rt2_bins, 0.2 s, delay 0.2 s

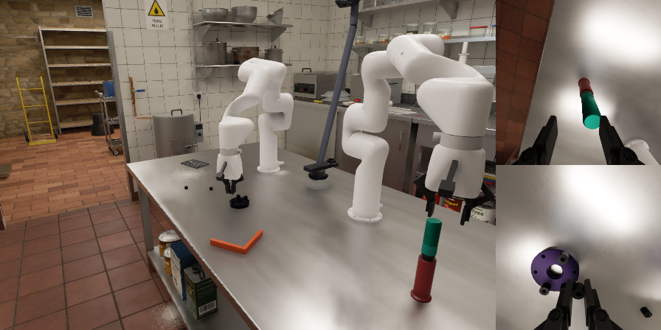R 441 -56 71, -1 -1 -100, 61 -79 0, 15. L 303 737 254, 0 0 -100, 34 -94 0, 56. Camera 1022 1077 584, -48 -82 -31, -86 51 -2

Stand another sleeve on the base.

0 128 128 123 128 128 128 255 128 128 128 128 128 128 93
